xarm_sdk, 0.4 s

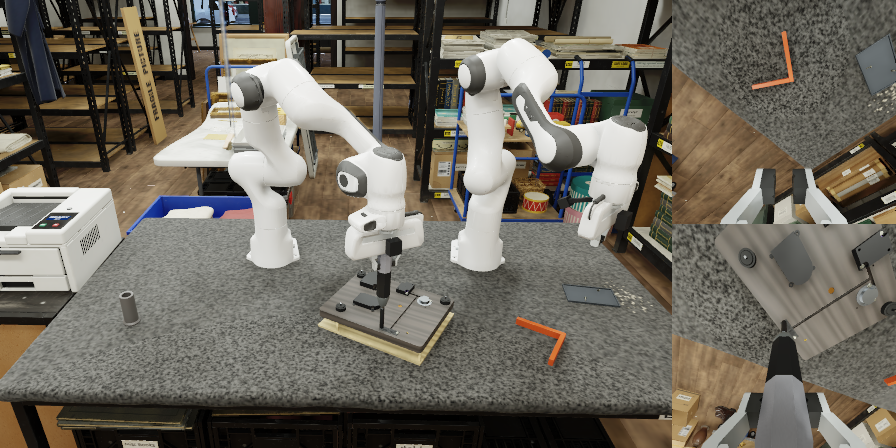R 520 -3 256, 3 1 -100, -42 91 0, 32. L 520 500 331, 0 0 -100, -71 71 0, 13. Camera 1585 -92 879, -90 -3 -44, -3 100 0
right.set_servo_cartesian([519.9, -3.2, 256.5, -179.9, 2.1, -155.0])
right.set_gripper_position(344)
left.set_servo_cartesian([520.0, 500.4, 331.0, -180.0, 0.0, -134.9])
left.set_gripper_position(142)

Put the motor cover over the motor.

right.set_servo_cartesian([518.9, -3.3, 261.6, -180.0, 2.2, -154.9])
right.set_gripper_position(237)
left.set_servo_cartesian([519.4, 494.9, 338.0, -180.0, 0.0, -134.9])
